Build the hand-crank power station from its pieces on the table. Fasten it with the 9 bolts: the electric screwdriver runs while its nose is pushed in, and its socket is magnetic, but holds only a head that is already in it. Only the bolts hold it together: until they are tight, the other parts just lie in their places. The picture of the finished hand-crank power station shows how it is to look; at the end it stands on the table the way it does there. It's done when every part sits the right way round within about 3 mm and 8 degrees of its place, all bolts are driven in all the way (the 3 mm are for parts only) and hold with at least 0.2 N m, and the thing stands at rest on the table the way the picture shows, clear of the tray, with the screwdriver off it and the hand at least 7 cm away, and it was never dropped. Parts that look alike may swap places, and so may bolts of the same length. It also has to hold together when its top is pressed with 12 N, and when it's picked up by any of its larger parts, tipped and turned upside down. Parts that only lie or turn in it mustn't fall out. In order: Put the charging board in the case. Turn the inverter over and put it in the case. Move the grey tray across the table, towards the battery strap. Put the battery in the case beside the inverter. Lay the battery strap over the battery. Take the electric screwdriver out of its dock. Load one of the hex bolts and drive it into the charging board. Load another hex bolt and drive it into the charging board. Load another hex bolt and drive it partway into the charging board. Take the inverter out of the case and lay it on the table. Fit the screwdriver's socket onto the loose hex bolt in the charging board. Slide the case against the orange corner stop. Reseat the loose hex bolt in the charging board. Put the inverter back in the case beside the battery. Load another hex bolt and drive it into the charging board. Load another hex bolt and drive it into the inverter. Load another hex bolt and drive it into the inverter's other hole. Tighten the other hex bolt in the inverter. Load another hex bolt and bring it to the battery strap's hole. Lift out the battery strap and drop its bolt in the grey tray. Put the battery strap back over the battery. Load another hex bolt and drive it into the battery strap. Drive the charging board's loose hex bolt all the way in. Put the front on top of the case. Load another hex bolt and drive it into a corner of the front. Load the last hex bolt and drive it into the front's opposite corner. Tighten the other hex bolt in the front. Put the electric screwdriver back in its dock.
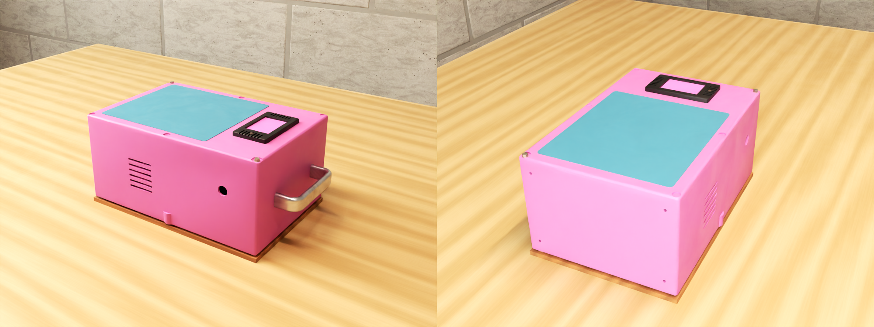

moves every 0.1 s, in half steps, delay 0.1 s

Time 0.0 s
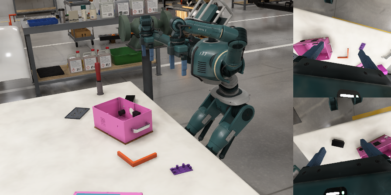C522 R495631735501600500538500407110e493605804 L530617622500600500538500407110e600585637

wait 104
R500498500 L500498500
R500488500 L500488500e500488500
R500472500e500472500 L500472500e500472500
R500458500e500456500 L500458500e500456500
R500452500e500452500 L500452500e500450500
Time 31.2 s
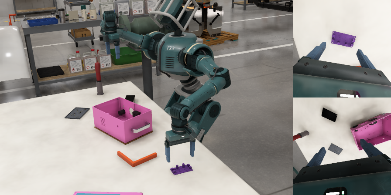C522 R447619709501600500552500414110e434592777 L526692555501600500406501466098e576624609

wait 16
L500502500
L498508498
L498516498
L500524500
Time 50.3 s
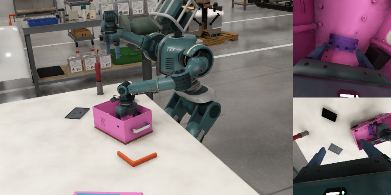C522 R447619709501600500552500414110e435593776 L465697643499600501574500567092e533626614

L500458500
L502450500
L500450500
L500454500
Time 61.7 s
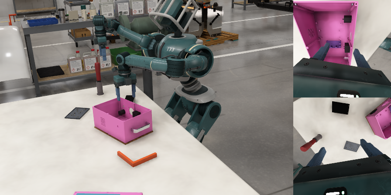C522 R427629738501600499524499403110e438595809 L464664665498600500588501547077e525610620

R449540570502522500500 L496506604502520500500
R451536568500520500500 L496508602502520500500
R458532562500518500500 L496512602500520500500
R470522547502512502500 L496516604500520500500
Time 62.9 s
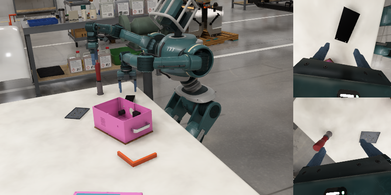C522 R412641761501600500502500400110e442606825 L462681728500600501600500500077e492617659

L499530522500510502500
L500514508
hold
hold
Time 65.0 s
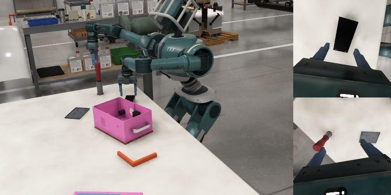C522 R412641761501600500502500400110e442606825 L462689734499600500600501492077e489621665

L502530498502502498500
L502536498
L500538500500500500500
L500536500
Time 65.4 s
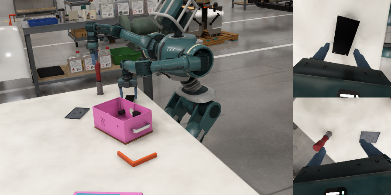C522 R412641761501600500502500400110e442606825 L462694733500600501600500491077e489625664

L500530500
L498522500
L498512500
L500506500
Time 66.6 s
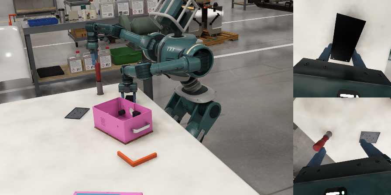C522 R412641761501600500502500400110e442606825 L462702733499600501600501491058e489628665

L500496500500500500490
L500490500
L500476500
L500464502
L500454502
L500452500
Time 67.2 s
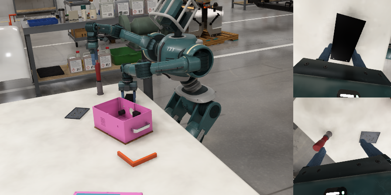C522 R412641761501600500502500400110e442606825 L462698733499600500600501491058e489626665

L500462500
L498474500
L500486500
hold
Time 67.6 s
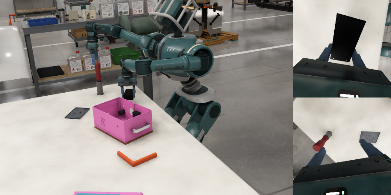C522 R412641761501600500502500400110e442606825 L462691733499600500600501491058e489622664

hold
hold
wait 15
R502500494498502498467 L498494498504498500500e502492494
R505500484492510494500e500494496 L494486494510492504500
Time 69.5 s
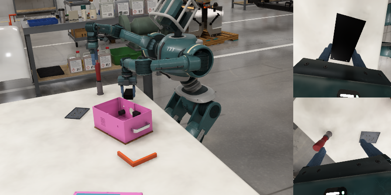C522 R412641761501600500502500400110e442606825 L462690733499600500600501491058e489622664

R509498468486520487500 L487476481518482511500
R514494448479534479500 L479462469527470515500
R519492433473544469500 L472452457537462517500
R519490423471550461500 L470442453545456520500
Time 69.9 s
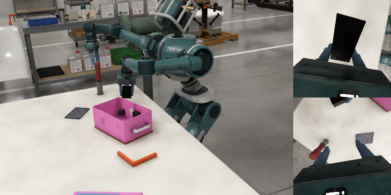C522 R414640752511598487483489402078e441605824 L458685728490598515599509508058e493620655

R519490417470552457500 L470436451551454518500
R519488417472550453500 L470432451556456514500
R517486417476548449500 L470430449558458512500
R517484417478546445500e487508477 L472432447558460508500
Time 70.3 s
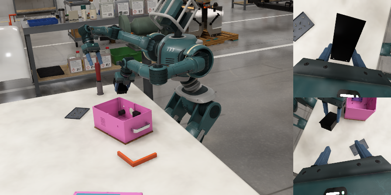C522 R418638734532586460444483419077e438607819 L452671718469585543589511544058e507624633

R517484417480544441500 L472432445560462504500
R517482419482540437500 L470430443564466502500
R517482419486536435500 L470430443566470500500
R517480421489532432500 L472430441568474499500
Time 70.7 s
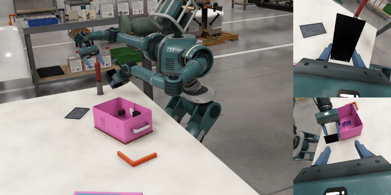C522 R422634717549561437419506442077e435610814 L446657706452559565574487566058e524633620

R517480425489528432500 L474428443568478497500
R517480425489524430500e483528467 L472426441568480497500
R515480426491518432500 L474430443566486494500
R513484432492512434500 L478434445564490494500
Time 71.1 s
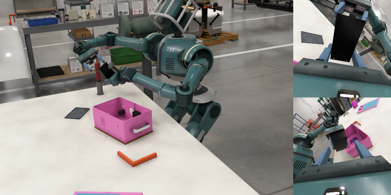C522 R425629700558528424422544456077e432616807 L440642693441524577562452562058e536645616

R508488446494508444500 L482446457554494496500
R505490464495506462500 L487460472536498497500
R505492480497502480500 L493476484520500499500
R502496492498500492500 L498488494510500500500
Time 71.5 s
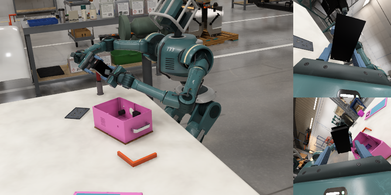C522 R426626690560504420440568458077e429622800 L436633684439499579558432544058e538655619

L500496500
hold
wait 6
L500498500500500502500
hold
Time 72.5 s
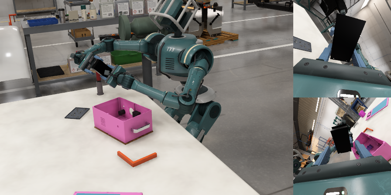C522 R426626689560502420441569458077e429623799 L436632684439497579558431543058e538656619

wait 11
R504500498
R506500494
R511502486
R517502481
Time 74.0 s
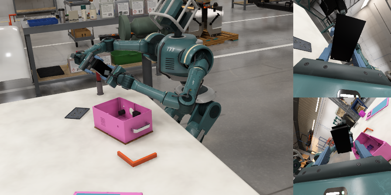C522 R427626689560502420441569458077e429623799 L436632684439497579558431543058e538657620

R523502475
R523502473
R521502475
R515502481e498492488
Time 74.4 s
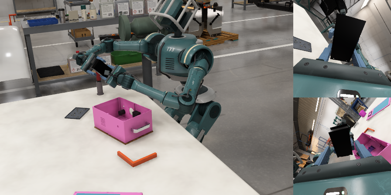C522 R431627684560502420441569458077e428623796 L436632684439497579558431543058e538657620

R513502486
R508500490
R504500496
hold
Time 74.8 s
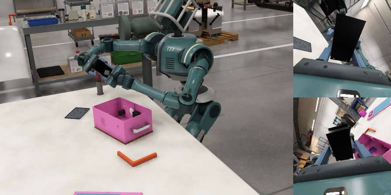C522 R433627680560502420441569458077e428622794 L436632684439497579558431543058e538656620

R502498500500500500460
R502500500500500500460
R500500500500500500460
R500500500500500500460
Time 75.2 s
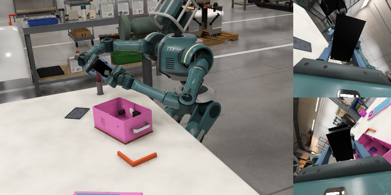C522 R434627680560502420441569458069e428622794 L436632684439497579558431543058e538656620

R500500500500500500460
R500500500502500500490
R500500500502500500490
R500500500500500500490
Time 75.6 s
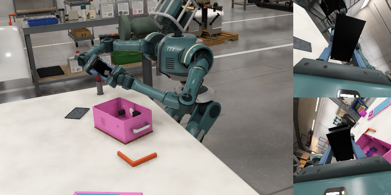C522 R434627680560503420441569458058e428622794 L436632684439497579558431542058e538656620

hold
hold
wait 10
L502498502500500500519
hold
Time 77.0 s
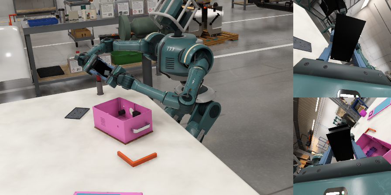C522 R434627680560502420441569458058e428622794 L436632684439497579558431543058e538656620

hold
hold
hold
hold
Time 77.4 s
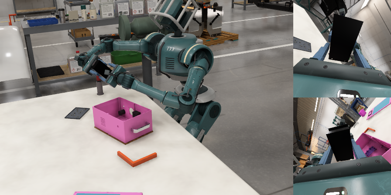C522 R433628680560503420441569458058e428622794 L436632684439497579558431543077e538656619

L502500498
L504500494
L508502488
L517502481
L523500471
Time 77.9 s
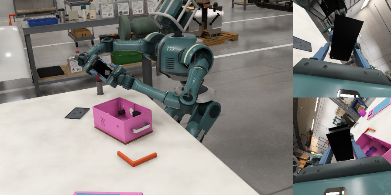C522 R433627680560503420441569458058e428622794 L437632683439497579558431543077e539656619

L525500467
L523502469
L517502477
L511500484
